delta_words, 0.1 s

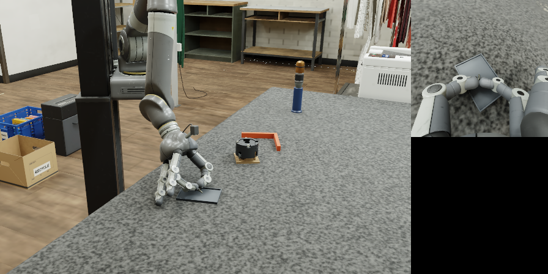R -17 561 1060, 45 69 -56, -72 -9 -69, 0, tips 0 -14 158, 30 119 162, 0 10 160, -30 120 161. Base. Camera 1339, 0 36 93, 100 0 0

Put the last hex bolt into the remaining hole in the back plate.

R left 2 up 12 away 1 tipaway 0t500502499i500493505m500495497r500495504 B500500500
